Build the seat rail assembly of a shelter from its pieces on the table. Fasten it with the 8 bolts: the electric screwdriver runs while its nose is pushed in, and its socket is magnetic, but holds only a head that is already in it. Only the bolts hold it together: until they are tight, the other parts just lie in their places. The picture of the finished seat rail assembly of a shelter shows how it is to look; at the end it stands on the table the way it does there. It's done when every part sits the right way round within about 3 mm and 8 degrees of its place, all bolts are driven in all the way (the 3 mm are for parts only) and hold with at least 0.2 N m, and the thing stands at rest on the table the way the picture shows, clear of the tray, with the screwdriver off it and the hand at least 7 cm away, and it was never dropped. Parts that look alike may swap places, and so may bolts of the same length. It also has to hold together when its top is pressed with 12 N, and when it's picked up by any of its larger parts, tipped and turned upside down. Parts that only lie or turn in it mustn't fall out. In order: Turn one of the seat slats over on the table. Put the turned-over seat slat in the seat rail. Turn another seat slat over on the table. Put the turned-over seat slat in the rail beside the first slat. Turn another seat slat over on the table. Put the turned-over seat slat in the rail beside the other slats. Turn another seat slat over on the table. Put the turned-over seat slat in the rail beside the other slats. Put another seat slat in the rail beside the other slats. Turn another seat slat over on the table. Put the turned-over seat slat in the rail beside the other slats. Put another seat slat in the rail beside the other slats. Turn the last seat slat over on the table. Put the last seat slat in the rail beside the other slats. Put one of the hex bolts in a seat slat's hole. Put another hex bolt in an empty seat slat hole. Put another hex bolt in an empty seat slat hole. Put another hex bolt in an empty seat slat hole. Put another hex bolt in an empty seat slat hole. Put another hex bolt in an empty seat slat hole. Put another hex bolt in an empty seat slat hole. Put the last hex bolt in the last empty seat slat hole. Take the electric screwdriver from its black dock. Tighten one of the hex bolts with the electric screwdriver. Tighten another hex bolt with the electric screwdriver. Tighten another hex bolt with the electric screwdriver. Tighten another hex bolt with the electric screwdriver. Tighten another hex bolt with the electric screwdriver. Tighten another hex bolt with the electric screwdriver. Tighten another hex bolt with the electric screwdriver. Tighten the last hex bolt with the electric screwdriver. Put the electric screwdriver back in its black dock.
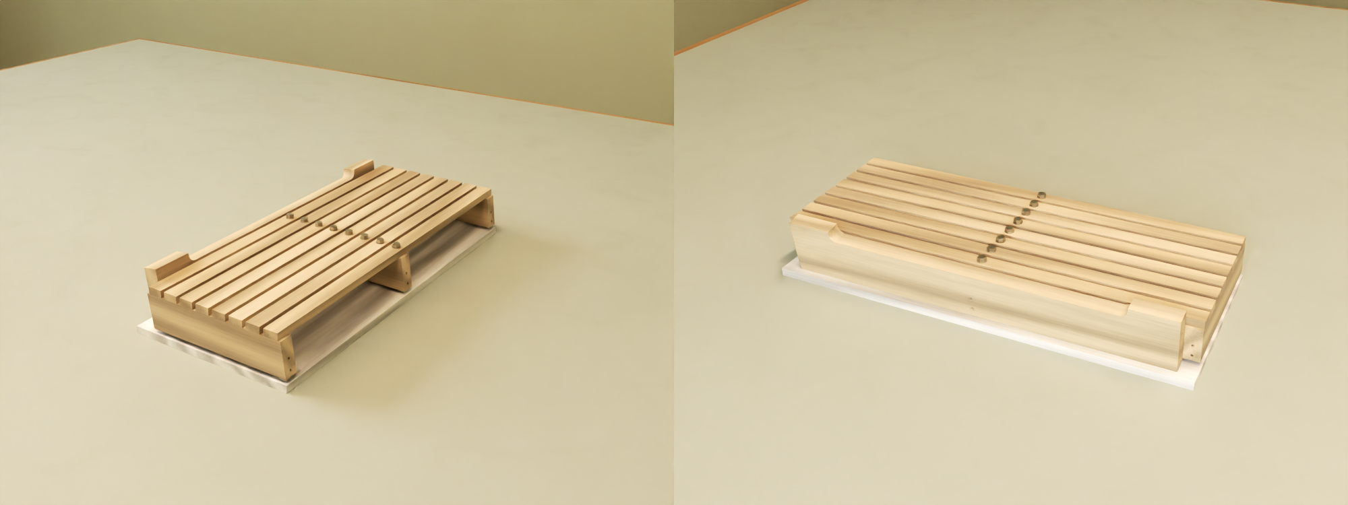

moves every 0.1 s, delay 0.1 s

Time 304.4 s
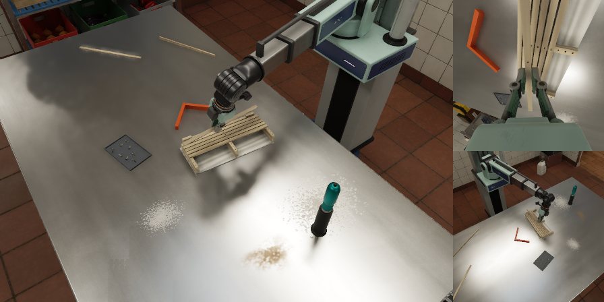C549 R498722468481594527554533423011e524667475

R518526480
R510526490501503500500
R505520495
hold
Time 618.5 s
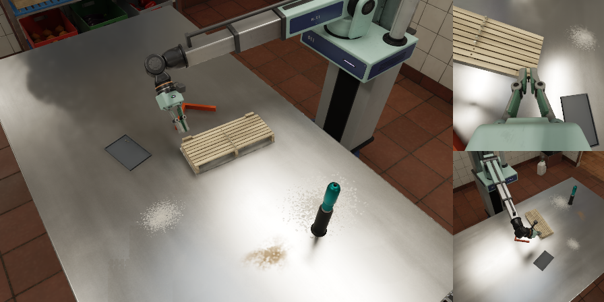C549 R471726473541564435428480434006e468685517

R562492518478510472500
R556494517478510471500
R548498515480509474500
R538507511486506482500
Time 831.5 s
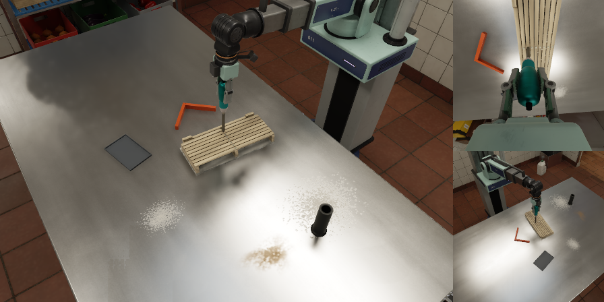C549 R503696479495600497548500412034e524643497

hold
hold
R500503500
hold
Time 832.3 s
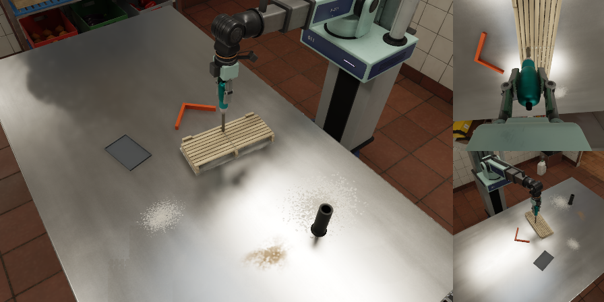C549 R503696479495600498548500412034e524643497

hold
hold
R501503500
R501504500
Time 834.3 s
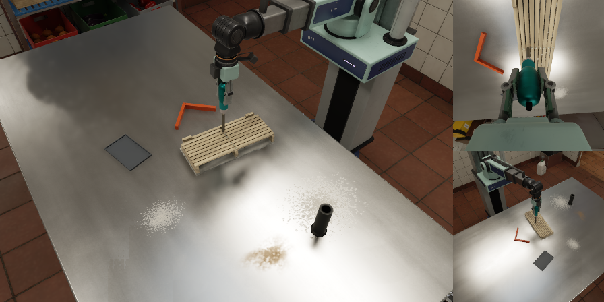C549 R503697479495600498548500412034e524644497

R500505500
hold
hold
hold
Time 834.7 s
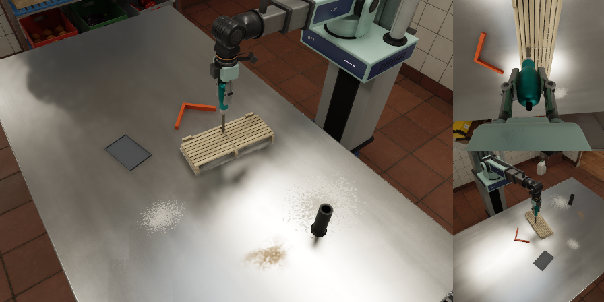C549 R503697479495600498548500412034e524644497

hold
hold
R500505500
hold
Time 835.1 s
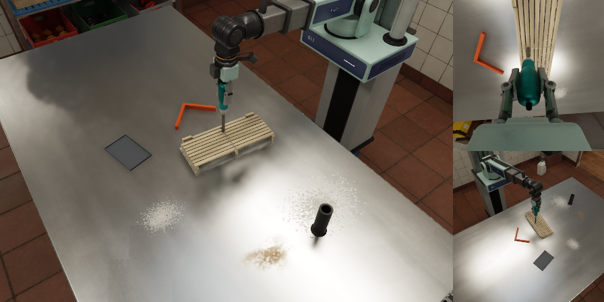C549 R503697479495600497548500412034e524644497

hold
hold
hold
hold
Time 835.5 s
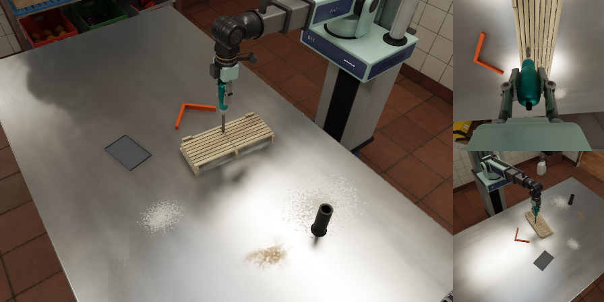C549 R503697479495600497548500412034e524645497

R501505500
hold
hold
hold
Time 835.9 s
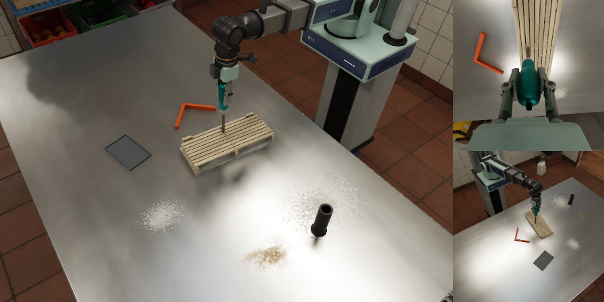C549 R503697479495600497548500412034e524645497

hold
hold
R500505499
hold
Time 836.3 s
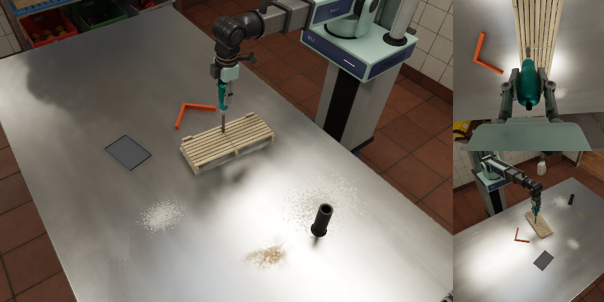C549 R503697479495600497549500413034e524645497

hold
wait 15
R500504500
R500501500
R500498500
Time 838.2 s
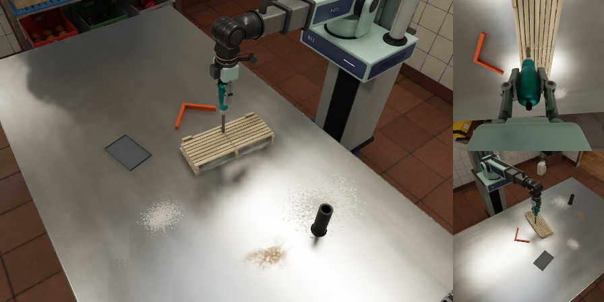C549 R503697479495600498548500412034e524645497

R503498500500500502500
R507501500500500505500
R513503500500500509500
R518504500500500513500
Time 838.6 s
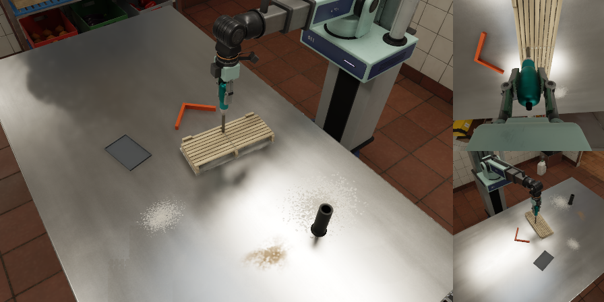C549 R504697479492600498548502412034e529644497

R523505499500500516500
R526506499500500518500
R527507499500500518500
R525508499500500517500
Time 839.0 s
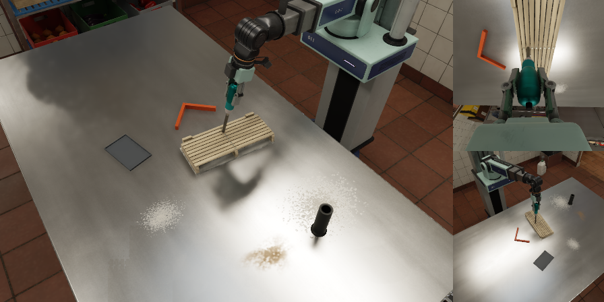C549 R512698478473596498546511412034e547648499

R522508499500500515500
R519508498500500513500
R515506499500499510500
R511504499499499507500
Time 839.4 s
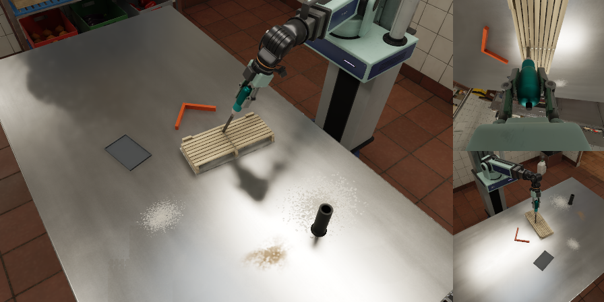C549 R519700478456590499544520412034e559652499

R507497499499499504500
R504491499499500501500
R499486500499500498500
R494485502500500495500
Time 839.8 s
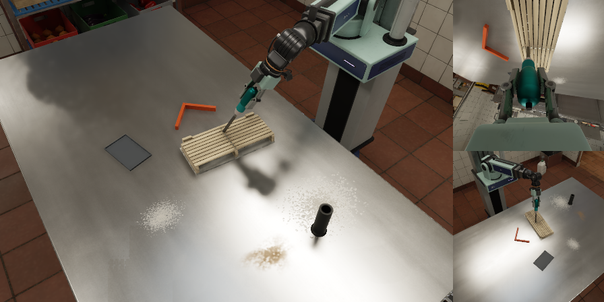C549 R522699478451587498543522412034e564653500

R485486502500500490500
R477486503500500486500
R472487505500500483500
R470488507499500481500
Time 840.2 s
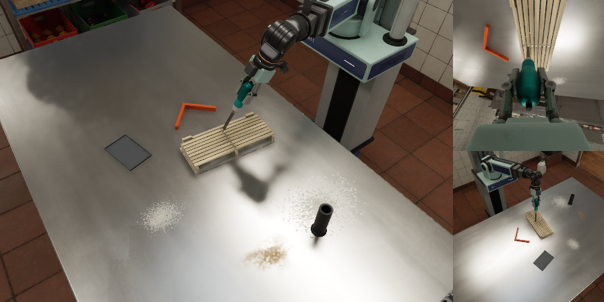C549 R517694479462593498545516412034e551645500

R470488507499500481500
R472488506499500482500
R475489505500500485500
R480490503500500488500
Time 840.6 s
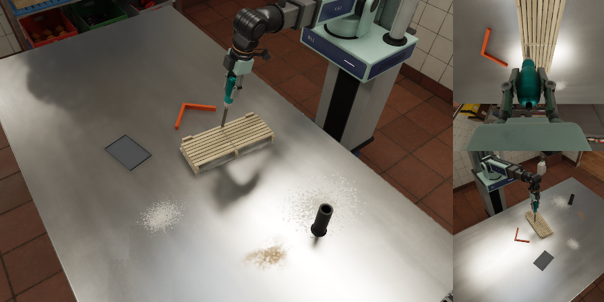C549 R508691481481598497547506412034e536640500

R485492502500500491500
R489494501500500494500
R494496501500500496500
hold
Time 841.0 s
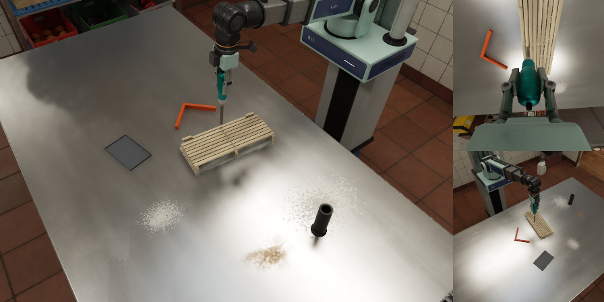C549 R501688482494600497548500412034e523637500

hold
hold
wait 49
R500501500
R500504501
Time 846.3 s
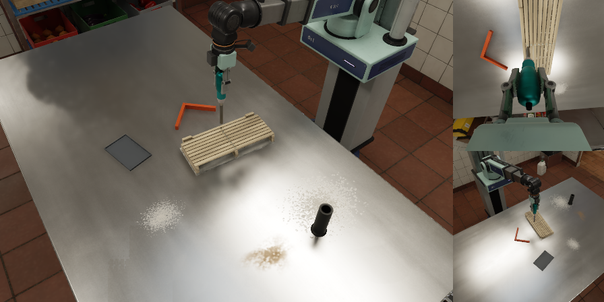C549 R501688482495600497548500412034e522637500

R500506501
R501508501
R501508501
R501508501
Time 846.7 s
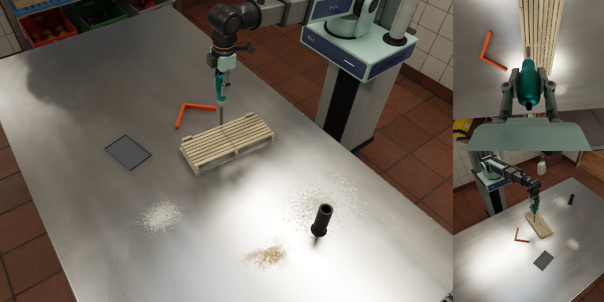C549 R501691482495600497548500412034e523639500

R500507501
R500506500
R499504500
R499503500
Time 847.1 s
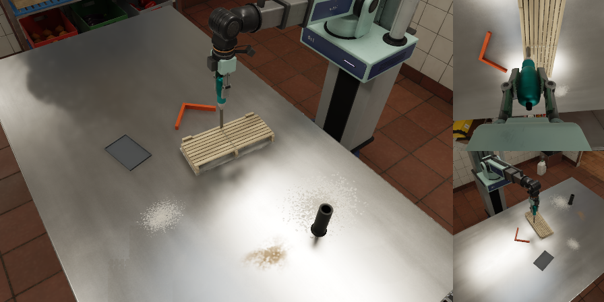C549 R501693482495600497548500412034e523641500

hold
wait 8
R500500500
R500502500
R500504500
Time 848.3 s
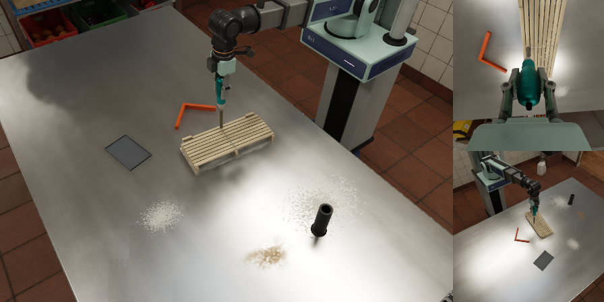C549 R501694482495600497548500412034e523642500

R500505500
R501505500
R501504499
R501502499
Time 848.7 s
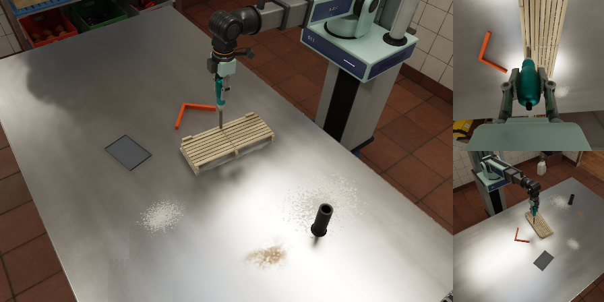C549 R501695482494600497548500412034e523643500

hold
R500502500
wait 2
R500502500
hold
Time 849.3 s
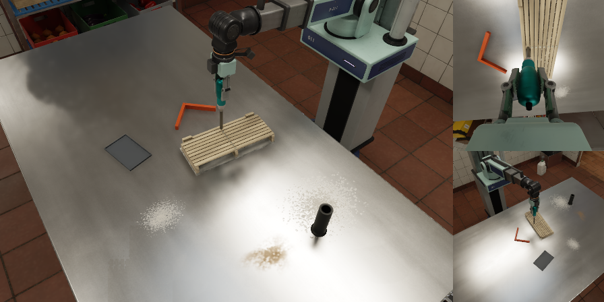C549 R501695482495600497548500412034e523643500

hold
hold
hold
hold
R500502500
hold
hold
R500503500
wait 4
R500503500
hold
hold
hold
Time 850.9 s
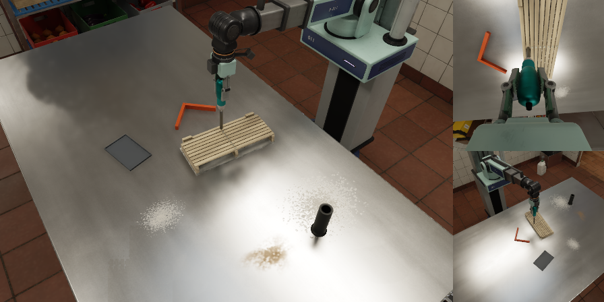C549 R501696482495600497548500412034e523643500

hold
hold
hold
hold
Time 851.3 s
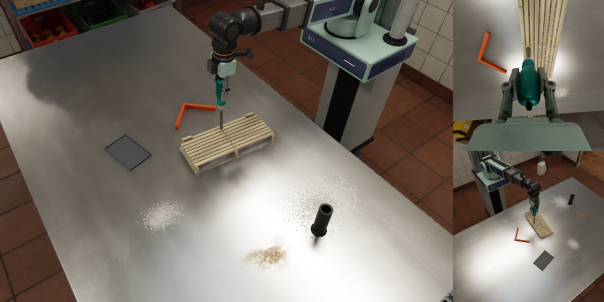C549 R501696482495600497548500412034e523643500

hold
hold
hold
hold
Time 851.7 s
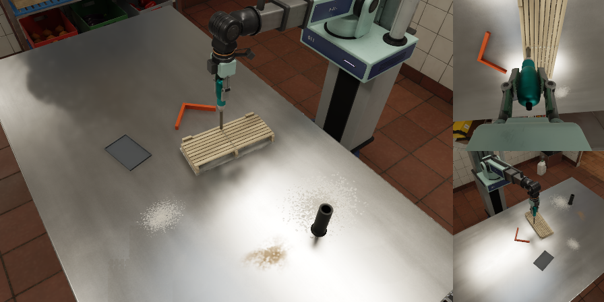C549 R501696482495600497548500412034e523643500

R500503500
R500504500
hold
hold
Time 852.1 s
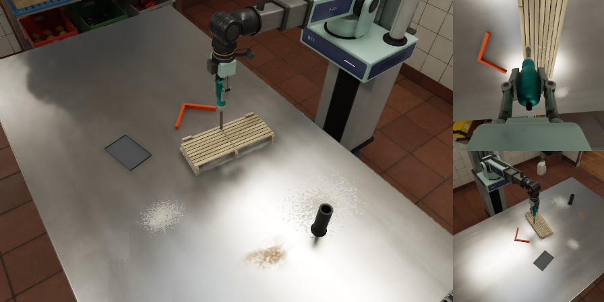C549 R501696482495600497548500412034e523643500

R500504500
hold
R500504500
R500504500
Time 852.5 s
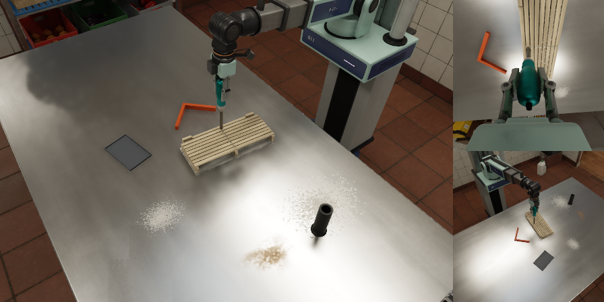C549 R501696482495600497548500412034e523644500

hold
R500504500
hold
R500504500
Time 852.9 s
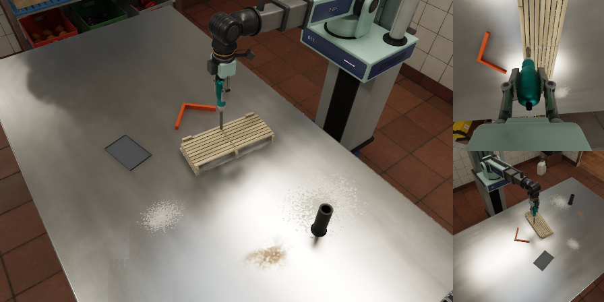C549 R501696482495600497548500412034e523644500

R500505500
hold
R500504500
hold
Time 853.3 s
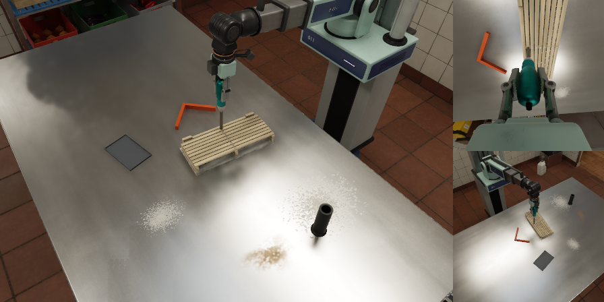C549 R501697482495600497548500412034e523644500

R500504500
hold
hold
R500505500
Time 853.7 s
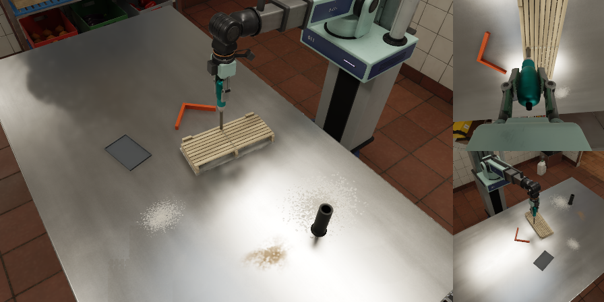C549 R501697482495600497548500412034e523644500

hold
hold
hold
hold
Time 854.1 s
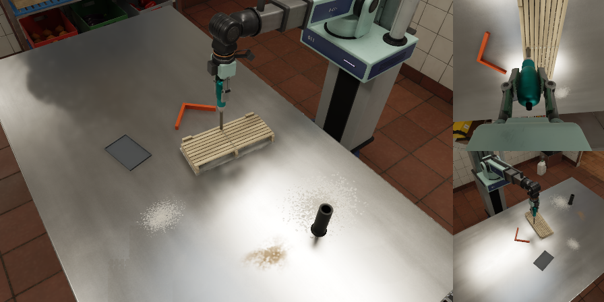C549 R501697482495600497548500412034e523644500

hold
hold
hold
R500505500
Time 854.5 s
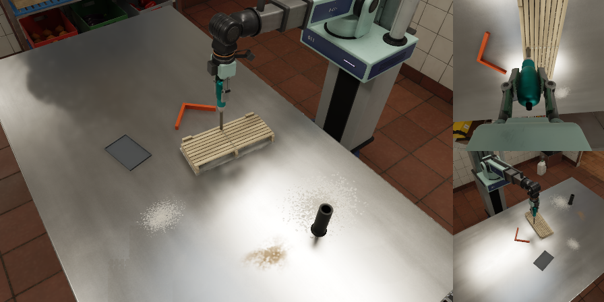C549 R501697482495600497548500412034e523644500

hold
hold
hold
hold
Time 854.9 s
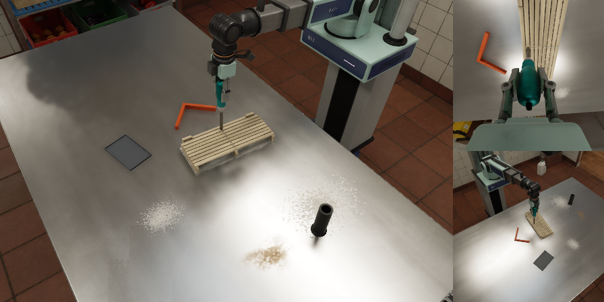C549 R501697482495600497548500412034e523645500

hold
hold
R500505500
hold
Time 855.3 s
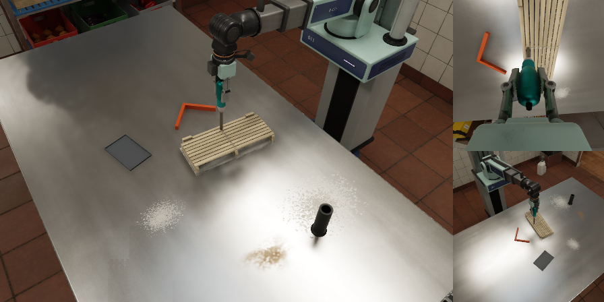C549 R501697482495600497548500412034e523645500

hold
hold
hold
hold
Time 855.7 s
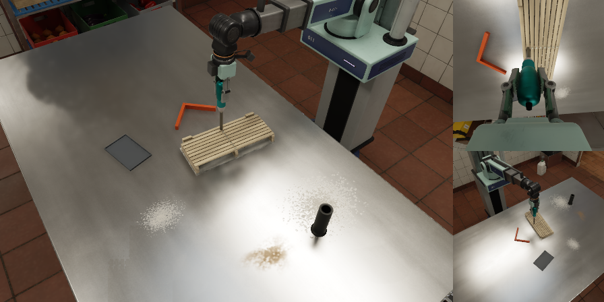C549 R501697482495600497548500413034e523645500

hold
hold
R500505500
hold
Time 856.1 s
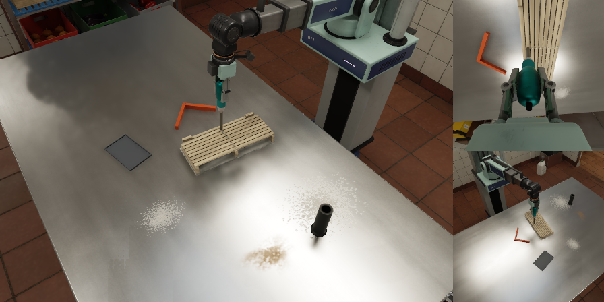C549 R501697482495600497548500412034e523645500

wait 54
R500504500
R500502500
R500498500
R503497500500500502500
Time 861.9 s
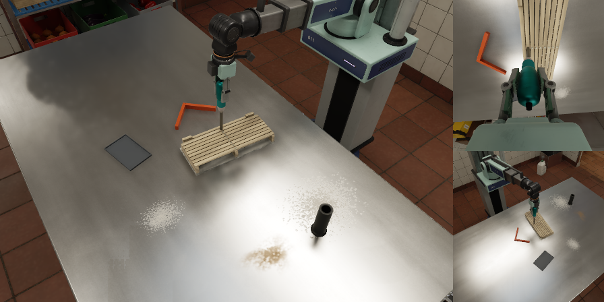C549 R501697482495600497548500412034e523644500

R507499500500500504500
R512501500500500508500
R518501500500500512500
R523502499501500515500
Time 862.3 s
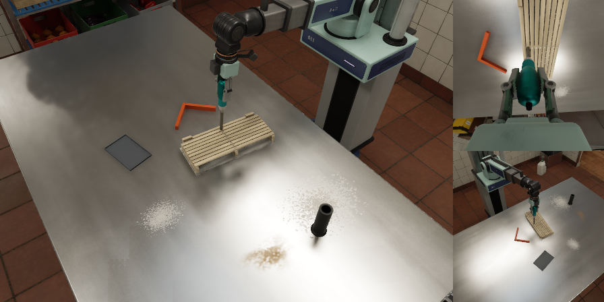C549 R504697482489599497548503412034e530644501

R525504498501500517500
R525505498500500518500
R524506498500500517500
R521506499499500515500
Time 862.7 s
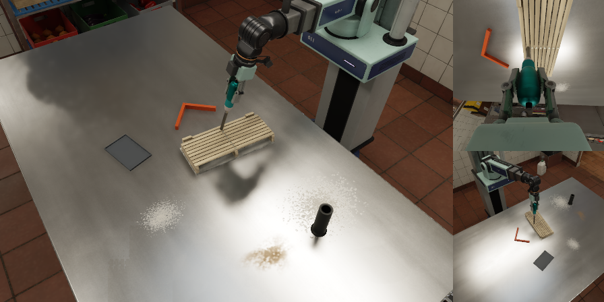C549 R512698482468595498546514412034e549649502

R518506499499500513500
R514505499499499510500
R512505499499499508500
R509499499499499505500
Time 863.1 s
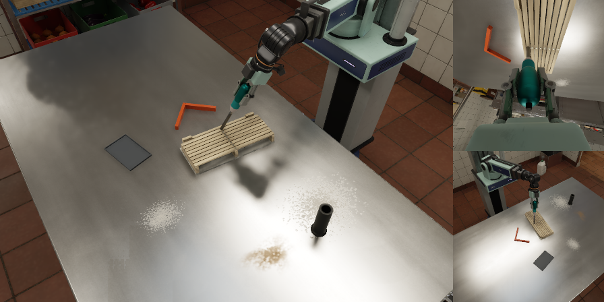C549 R518700481454589498543521412034e560653503

R506492500499500503500
R500486499499500499500
R495485500500500496500
R488486499500500491500
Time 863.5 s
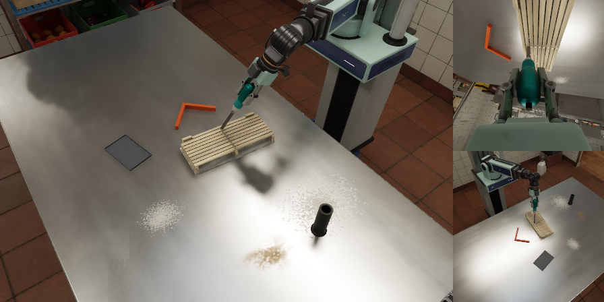C549 R520698481451587497543521412034e562652503

R482486499500500487500
R478486499500500483500
R475485498500500481500
R475484497499500481500
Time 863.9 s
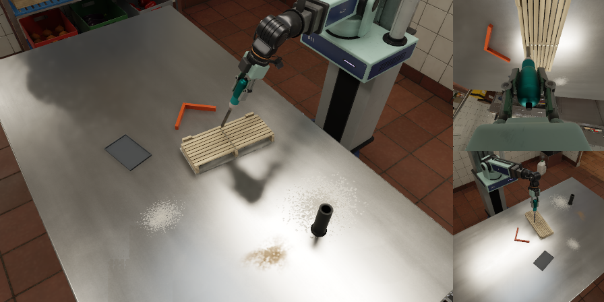C549 R515694481464593497545515412034e551645502

R477485498499500482500
R480487498499500484500
R484490498500500487500
R488492498500500490500
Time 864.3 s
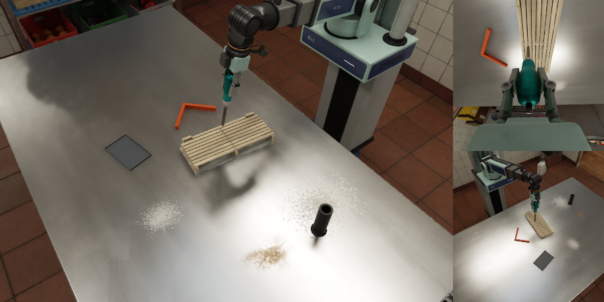C549 R507689480485599497547504412034e533638500

R492494498500500493500
hold
R498498500
hold
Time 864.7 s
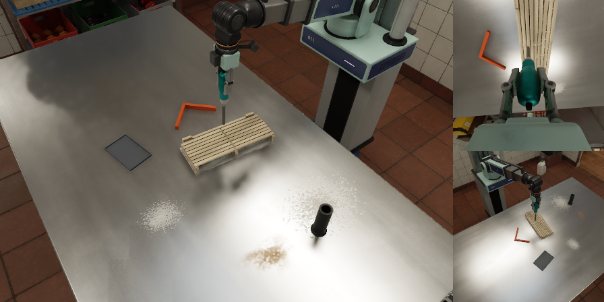C549 R503687480495600497548499412034e524636498

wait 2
R500499500
hold
R501498498
R506494493
R512488486
R519480476
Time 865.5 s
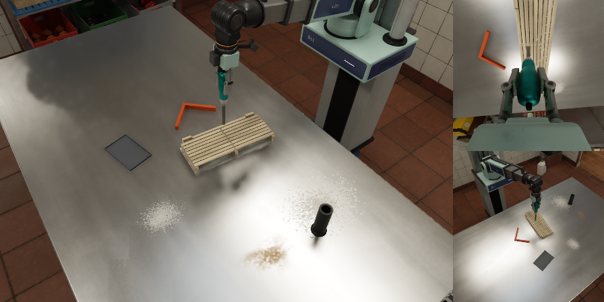C549 R504686478495600497547499412034e526634496

R525474467
R530471458
R533472454
R536475453
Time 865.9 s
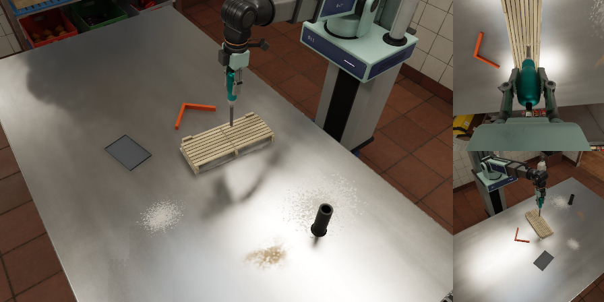C549 R511679469495600497547500412034e531629489

R539480452500498499500
R540485451500492499500
R541489450500487500500
R540493450500484500500
